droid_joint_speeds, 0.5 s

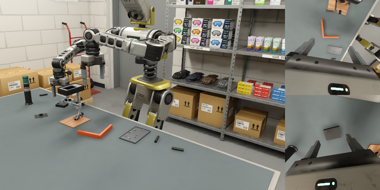R joints 62 53 -79 90 -107 79 8, 462 -293 72, 0 0 -100, -49 87 0, 84. L joints 87 31 -76 90 -92 102 -18, 480 131 275, 0 0 -100, -97 -24 0, 110. Torso joints 439. Base. Camera 1102 1120 595, -65 -68 -33, -73 69 2

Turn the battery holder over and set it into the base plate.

[-0.06, -0.03, -0.02, -0.07, -0.03, -0.08, -0.03, 0.24, 0.00, 0.00, 0.00, 0.00, 0.00, 0.00, 0.00, 0.00, 0.000, 0.000, 0.000, 0.000]
